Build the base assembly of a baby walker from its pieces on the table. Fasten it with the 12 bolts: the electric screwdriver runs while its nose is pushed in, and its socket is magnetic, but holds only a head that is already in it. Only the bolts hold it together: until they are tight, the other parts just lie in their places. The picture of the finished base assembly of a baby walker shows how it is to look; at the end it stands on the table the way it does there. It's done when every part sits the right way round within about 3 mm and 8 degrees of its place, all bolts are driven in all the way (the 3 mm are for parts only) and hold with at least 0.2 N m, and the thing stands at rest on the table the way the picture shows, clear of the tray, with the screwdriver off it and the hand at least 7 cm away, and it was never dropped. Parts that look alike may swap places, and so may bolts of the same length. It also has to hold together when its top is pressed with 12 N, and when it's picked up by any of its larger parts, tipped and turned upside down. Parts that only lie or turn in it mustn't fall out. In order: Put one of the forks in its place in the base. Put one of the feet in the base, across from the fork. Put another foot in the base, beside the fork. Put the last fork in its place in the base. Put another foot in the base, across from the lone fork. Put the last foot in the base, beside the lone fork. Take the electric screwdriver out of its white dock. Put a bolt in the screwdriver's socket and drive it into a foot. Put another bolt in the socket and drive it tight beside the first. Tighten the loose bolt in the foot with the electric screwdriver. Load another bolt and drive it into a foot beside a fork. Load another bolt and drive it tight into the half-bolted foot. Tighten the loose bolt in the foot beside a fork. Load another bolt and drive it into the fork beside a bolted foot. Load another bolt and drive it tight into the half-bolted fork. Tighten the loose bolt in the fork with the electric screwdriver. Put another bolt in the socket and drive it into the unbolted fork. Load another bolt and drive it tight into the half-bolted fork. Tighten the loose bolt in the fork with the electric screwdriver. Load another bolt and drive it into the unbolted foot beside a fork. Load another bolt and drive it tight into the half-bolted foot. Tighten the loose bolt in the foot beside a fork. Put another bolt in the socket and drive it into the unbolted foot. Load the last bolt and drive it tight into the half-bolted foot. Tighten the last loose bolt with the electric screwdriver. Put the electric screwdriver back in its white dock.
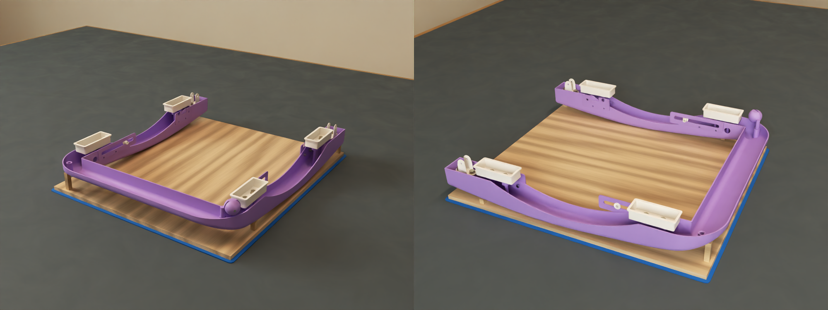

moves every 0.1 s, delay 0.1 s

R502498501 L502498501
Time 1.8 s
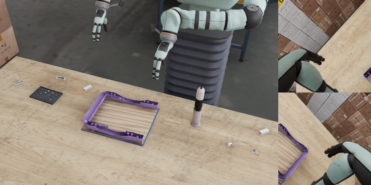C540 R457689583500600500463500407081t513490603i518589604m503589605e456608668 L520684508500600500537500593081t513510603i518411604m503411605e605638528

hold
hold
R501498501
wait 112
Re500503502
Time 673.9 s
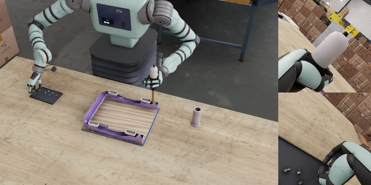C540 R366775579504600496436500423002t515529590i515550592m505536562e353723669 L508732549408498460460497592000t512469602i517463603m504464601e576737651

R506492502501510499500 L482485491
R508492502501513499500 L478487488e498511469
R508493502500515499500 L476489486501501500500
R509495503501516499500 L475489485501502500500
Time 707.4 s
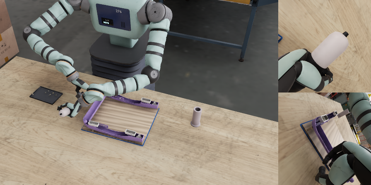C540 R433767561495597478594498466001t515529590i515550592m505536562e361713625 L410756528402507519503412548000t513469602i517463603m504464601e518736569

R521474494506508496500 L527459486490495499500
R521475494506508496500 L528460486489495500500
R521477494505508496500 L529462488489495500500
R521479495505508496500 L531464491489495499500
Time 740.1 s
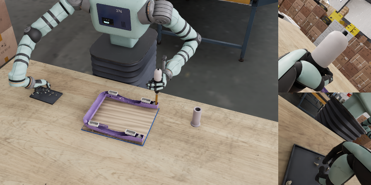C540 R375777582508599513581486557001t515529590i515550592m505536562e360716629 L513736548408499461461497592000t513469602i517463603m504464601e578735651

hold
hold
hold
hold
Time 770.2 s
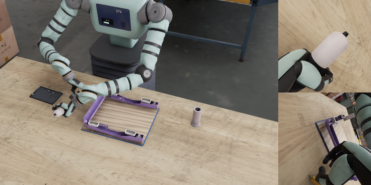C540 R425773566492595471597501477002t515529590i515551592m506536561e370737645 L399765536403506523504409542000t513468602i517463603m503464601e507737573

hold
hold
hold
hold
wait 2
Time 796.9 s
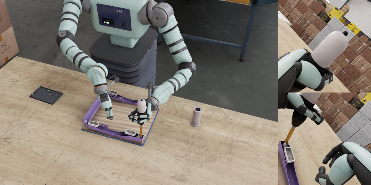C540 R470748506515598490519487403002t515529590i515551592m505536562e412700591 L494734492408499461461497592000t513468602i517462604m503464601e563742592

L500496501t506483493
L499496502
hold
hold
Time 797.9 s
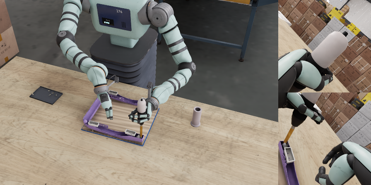C540 R470748506515598490519487403002t515529590i515551592m505536562e412700591 L494734492408498461461497592000t513468602i517462604m503464601e563743592

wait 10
Li498522485
hold
hold
hold
hold
Li498521486
hold
hold
hold
hold
hold
hold
hold
L499497501
hold
hold
hold
L499497501
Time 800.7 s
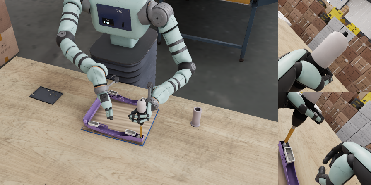C540 R470748506515598490519487403002t515529590i515551592m505536562e412700591 L494734492408498461461497592000t513468602i517463603m503464601e563743592

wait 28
L500499502
L500501502
L499501502
hold
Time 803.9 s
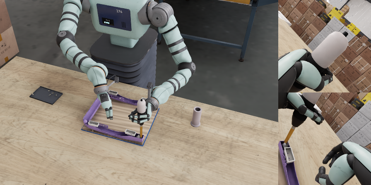C540 R470748506515598490519487403002t515529590i515551592m505536562e412700591 L494734492408498461461497592000t513468602i517463603m503464601e563743592

hold
L501499500
hold
hold
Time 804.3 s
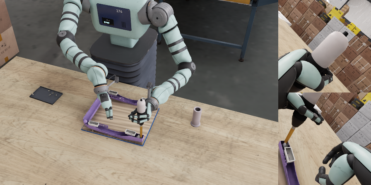C540 R470748506515598490519487403002t515529590i515551592m505536562e412700591 L494734492408499461461497592000t513468602i517463603m503464601e563742592

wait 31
L500498501
L500496501
hold
L500496502
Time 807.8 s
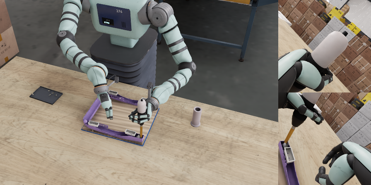C540 R470748506515598490519487403002t515529590i515551592m505536562e412700591 L494734492408499461461497592000t513468602i517463603m503464601e563742592

hold
hold
hold
hold
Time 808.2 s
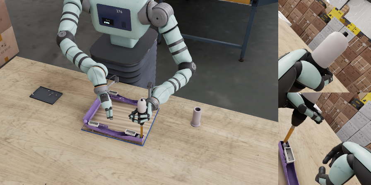C540 R470748506515598490519487403002t515529590i515551592m505536562e412700591 L494734492408498461461497592000t513468602i517463603m503464601e563742592

hold
hold
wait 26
L498497501
hold
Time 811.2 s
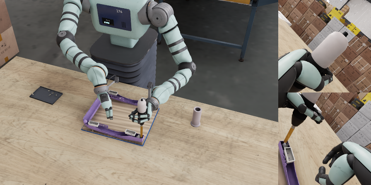C540 R470748506515598490519487403002t515529590i515551592m505536562e412700591 L494734492408498461461497592000t513468602i517463603m503464601e563743592

L498497502
hold
hold
hold
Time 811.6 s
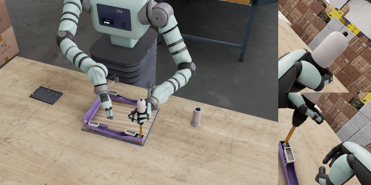C540 R470748506515598490519487403002t515529590i515551592m505536562e412700591 L493734492408498461461497592000t513468602i517463603m503464601e563743592

hold
hold
hold
hold
hold
hold
hold
hold
hold
hold
Lt507483493
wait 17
L499499501
L498501501
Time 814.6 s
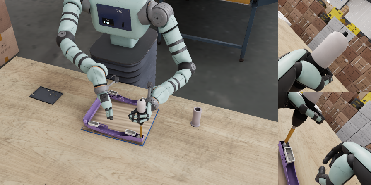C540 R470748506515598490519487403002t515529590i515551592m505536562e412700591 L493734492408498461461497592000t513468602i517463603m503464601e563743592

hold
hold
L500497502
L501498502
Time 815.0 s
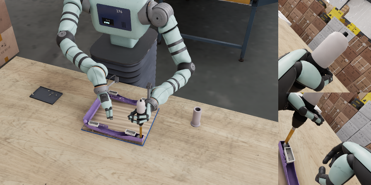C540 R470748506515598490519487403002t515529590i515551592m505536562e412700591 L493735492408498461461497592000t513468602i517463603m503464601e562743592

L501498502
hold
hold
hold
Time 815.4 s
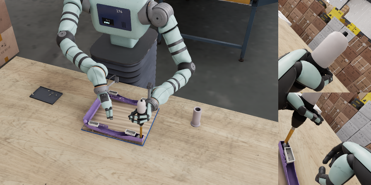C540 R470748506515598490519487403002t515529590i515551592m505536562e412700591 L494735492408498461461497592000t513468602i517463603m503464601e562743593

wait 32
L500497502
hold
hold
hold
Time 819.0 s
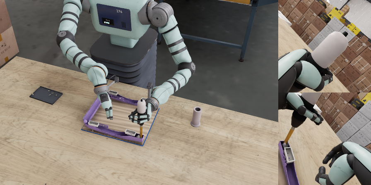C540 R470748506515598490519487403002t515529590i515551592m505536562e412700591 L494735492408498461461497592000t513468602i517463603m503464601e563743593

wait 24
L500498502
L501500503
L501501503
L501500502
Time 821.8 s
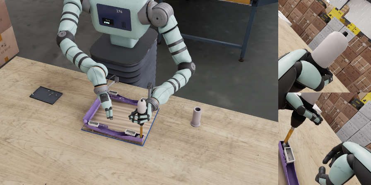C540 R470748506515598490519487403002t515529590i515551592m505536562e412700591 L494735492408498461461497592000t513468602i517463603m503464601e563743593

hold
L499499501
L498498500
hold
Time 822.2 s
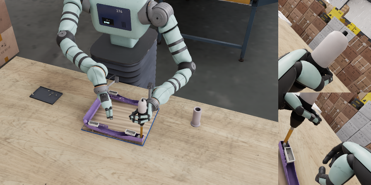C540 R470748506515598490519487403002t515529590i515551592m505536562e412700591 L494735492408499461461497592000t513468602i517463603m503464601e563743593

L499498501
hold
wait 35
R498498503500499500500
R497499504500498500500 L499499501
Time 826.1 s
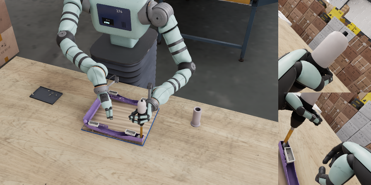C540 R470748506515598490519487403002t515529590i515551592m505536562e412700591 L494735492408499461461497592000t513468602i517463603m503464601e563743593

R494499507500495500500
R490499511500491500500 L499500502
R484499514499488500500e473501504 L500501502
R481500517499486500500 L500502501500500501500
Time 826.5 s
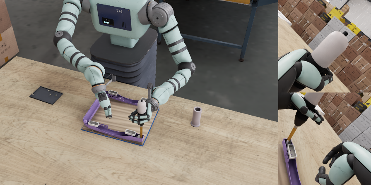C540 R468748508515598491527487405002t515529590i515551592m505536562e407701592 L494736492408499461461497592000t513468602i517463603m503464601e563743593

R479501519500484500500 L500502501
R479501519500483500500 L500502501
R479500519500483500500 L501502501499499501500
R479500520500484500500 L501502501
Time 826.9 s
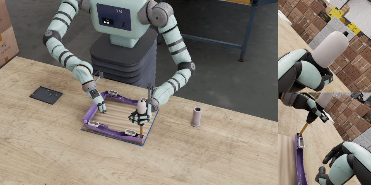C540 R459749516517598493548485414002t515529590i515551592m505536562e393702595 L494736492408499461461497592000t513468602i517463603m503464601e563743593

R479501520500484500500 L500502501500500501500
R478501519501483501500
R478502519501483501500 L500501501
R479502519500483500500
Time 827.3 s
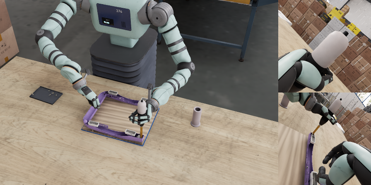C540 R450750524517599496568486428002t515529590i515551592m505536562e383704601 L494737492408498461461497592000t513468602i517463603m503464601e562744594

R479503519500483500500
R479505519500483500500 L500501501
R479506519500483500500
R479506519500483500500
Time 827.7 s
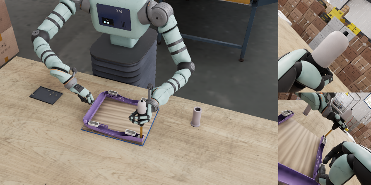C540 R440752533517599500584485448002t515529590i515551592m505536562e377708606 L494737492408498461461497592000t513468602i517463603m503464601e562744594

R479506519500483501500
R479505519500483501500
R479505518500483501500
R480506518500483500500
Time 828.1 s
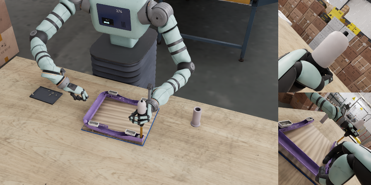C540 R431755541516599503595486471002t515529590i515551592m505536562e373710610 L494737492408498461461497592000t513468602i517463603m503464601e562744594

R480505519500483500500 L500500500
R479505519500483501500 L500499500500500500500
R479505519501483501500 L500498501
R479505519501483501500 L500498501
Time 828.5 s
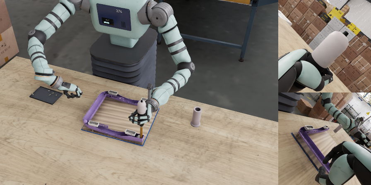C540 R422758549514599505599486496002t515529590i515551592m505536562e370711613 L494736492408499461461497592000t513468602i517463603m503464601e562743593

R478505519500483501500 L501498501
R479505520500484501500 L501498501500500500500
R480505520500484501500
R480506519500483501500
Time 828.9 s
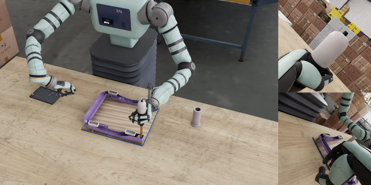C540 R413760557511599508597487521002t515529590i515551592m505536562e368711615 L494736492408499461461497592000t513468602i517463603m503464601e563743593

R479507519500483501500
R479507519500483501500
R479508520500483501500
R479509520500483501500
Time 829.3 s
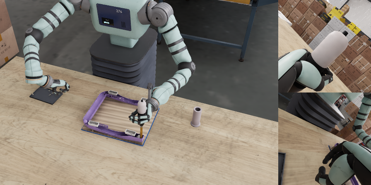C540 R403764565508599510589489545002t515529590i515551592m505536562e366710617 L494736492408499461461497592000t513468602i517463603m503464601e563743593

R480509519500483501500
R480509519500484501500
R479509519500484501500
R480509519500483501500
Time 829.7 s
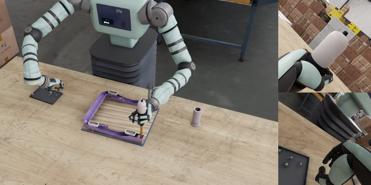C540 R394768574504599511575490566002t515529590i515551592m505536562e363711620 L494736492408499461461497592000t513468602i517463603m503464601e563743593

R481510519499484501500
R480509519499485501500
R482508517500487501500
R487508514500490500500
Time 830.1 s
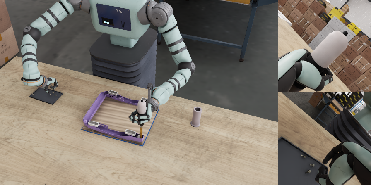C540 R385773582501599510557491582002t515529590i515551592m505536562e361712624 L494736492408499461461497592000t513468602i517463603m503464601e563743593

R492506510500493500500
R496503506
R498500503
hold
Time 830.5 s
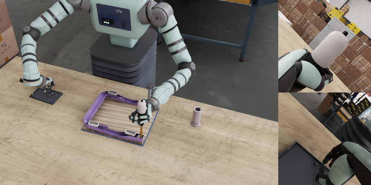C540 R381776586500599510547491588002t515529590i515551592m505536562e360713627 L494736492408499461461497592000t513468602i517463603m503464601e563743593

hold
R501499501
hold
hold
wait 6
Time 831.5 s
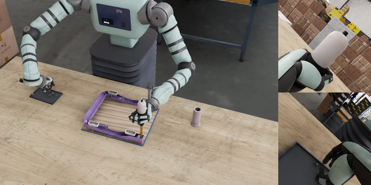C540 R381776586500599510548491587002t515529590i515551592m505536562e359713627 L494736492408499461461497592000t513468602i517463603m503464601e563743593

hold
hold
hold
hold
hold
hold
hold
Lt506483493
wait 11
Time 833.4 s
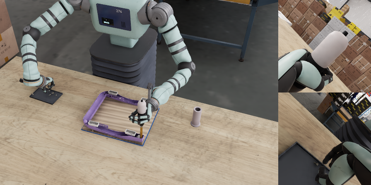C540 R381776586500599510548491587002t515529590i515551592m505536562e359713627 L494736492408499461461497592000t513468602i517463603m503464601e563743593

hold
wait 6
R499499501500499500500
R498500503500497500500
R497501505500495500500
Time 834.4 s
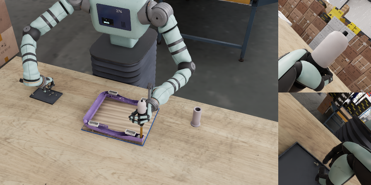C540 R380776586500599510547491588002t515529590i515551592m505536562e359713627 L494736492408499461461497592000t513468602i517463603m503464601e563743593

R496503507500494501500
R497504507500494501500 Lt507483493
R498505506500496500500
R499505503
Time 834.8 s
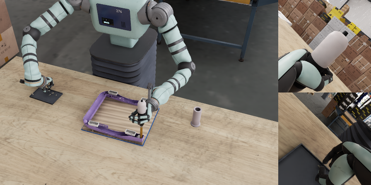C540 R379778588498599510540491591002t515529590i515551592m505536562e359713628 L494736492408499461461497592000t513468602i517463603m503464601e563743593

R500504501
R500503500
R501502500
R501502501
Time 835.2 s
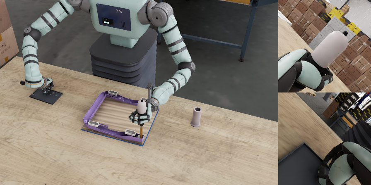C540 R378780589498599510539491592002t515529590i515551591m505536562e360715628 L494736492408499461461497592000t513468602i517463603m503464601e563743593

R500503501
hold
Ri499501502
hold
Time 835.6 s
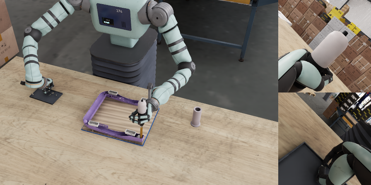C540 R379781589498599510539491592002t515529590i516550590m505536562e360715628 L494736492408499461461497592000t513468602i517463603m503464601e563743593

hold
Ri499501503
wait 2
Ri499502503
Rt500502500i500499502
Rt500504500i500497501
Rt500504500
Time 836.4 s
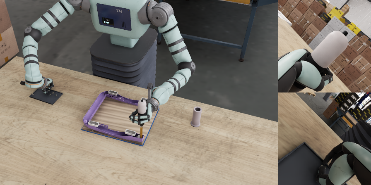C540 R379781589498599511539491592001t515529590i515550590m505536562e360715628 L494736492408499461461497592000t513468602i517463603m503464601e563743593

Rt500504500i500497501
Rt500503500i500497501
Rt500503500
Rt500503500
